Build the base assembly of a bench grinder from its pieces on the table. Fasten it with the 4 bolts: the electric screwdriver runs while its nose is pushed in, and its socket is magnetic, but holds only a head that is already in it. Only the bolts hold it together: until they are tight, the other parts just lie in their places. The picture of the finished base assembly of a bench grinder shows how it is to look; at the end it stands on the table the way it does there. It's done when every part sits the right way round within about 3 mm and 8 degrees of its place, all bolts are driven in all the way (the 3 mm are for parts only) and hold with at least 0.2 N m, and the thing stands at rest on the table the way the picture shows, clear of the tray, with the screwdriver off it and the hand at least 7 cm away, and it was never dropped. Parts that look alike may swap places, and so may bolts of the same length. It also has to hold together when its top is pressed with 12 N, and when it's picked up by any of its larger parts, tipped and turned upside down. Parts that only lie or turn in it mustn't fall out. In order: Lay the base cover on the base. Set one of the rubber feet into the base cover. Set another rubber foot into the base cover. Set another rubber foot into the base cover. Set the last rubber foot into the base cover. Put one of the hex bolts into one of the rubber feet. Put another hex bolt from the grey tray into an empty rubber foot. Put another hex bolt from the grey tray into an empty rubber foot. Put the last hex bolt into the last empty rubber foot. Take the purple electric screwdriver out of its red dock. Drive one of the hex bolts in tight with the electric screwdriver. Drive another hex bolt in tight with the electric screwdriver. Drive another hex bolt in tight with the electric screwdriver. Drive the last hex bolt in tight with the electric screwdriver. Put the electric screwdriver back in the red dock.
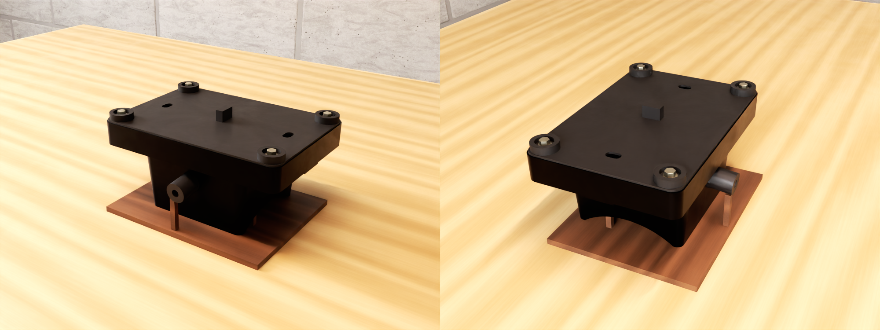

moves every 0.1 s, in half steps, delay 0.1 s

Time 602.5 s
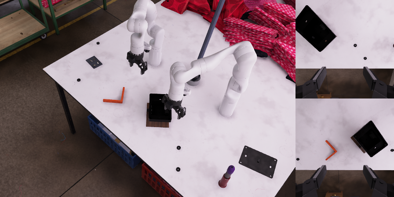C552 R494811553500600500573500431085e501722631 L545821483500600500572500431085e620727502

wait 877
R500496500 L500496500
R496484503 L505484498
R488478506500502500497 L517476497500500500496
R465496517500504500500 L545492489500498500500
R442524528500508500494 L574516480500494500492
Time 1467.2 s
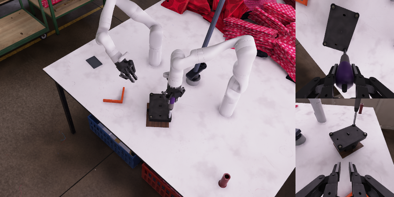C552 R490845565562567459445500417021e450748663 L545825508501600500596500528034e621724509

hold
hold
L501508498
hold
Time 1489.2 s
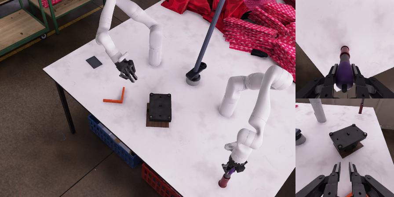C552 R490845565562567459445500417021e450748663 L619849414500600499596500528034e657739477

L500498500
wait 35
L500500500500502500520
hold
hold
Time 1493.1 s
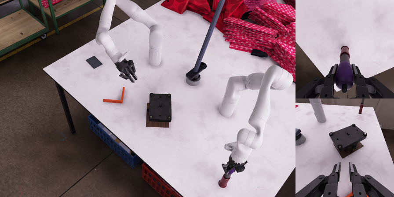C552 R490845565562567459445500417021e450748663 L619849414500600499596500528034e657739477

hold
hold
hold
L500494500
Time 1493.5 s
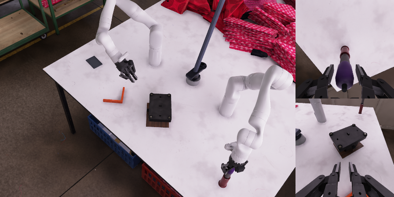C552 R490845565562567459445500417021e450748663 L619849414500600499596500527054e657739477

L502480501
L500458500
L501438498
L499424497
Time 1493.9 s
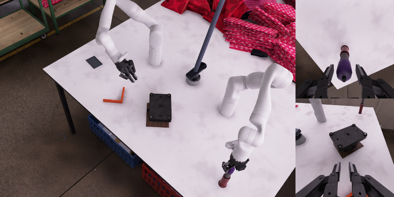C552 R490845565562567459445500417021e450748663 L619844414500600499596500527054e657738478

L501422498
L500432500
L500448500
L499470502
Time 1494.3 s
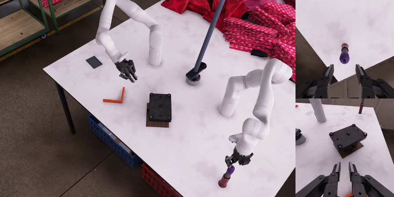C552 R490845565562567459445500417021e450748663 L619828414500600499596500527054e656734483

L500488500
L498496499
hold
hold
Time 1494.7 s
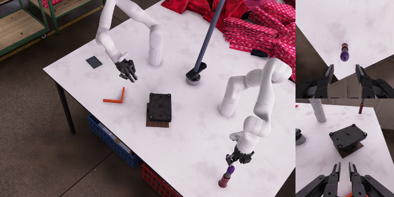C552 R490845565562567459445500417021e450748663 L619825414500600499596500527054e656734484

hold
hold
hold
hold
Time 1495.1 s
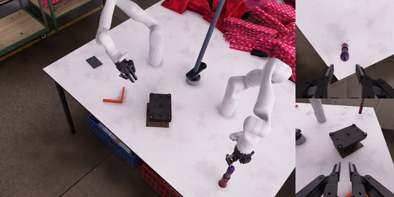C552 R490845565562567459445500417021e450748663 L619826414500600499596500527054e656734483

hold
hold
hold
hold
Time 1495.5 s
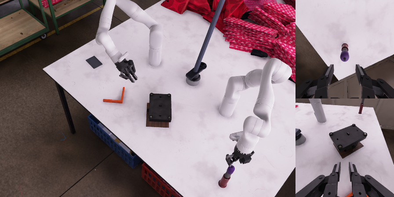C552 R490845565562567459445500417021e450748663 L619826414500600499596500527054e656734483

done
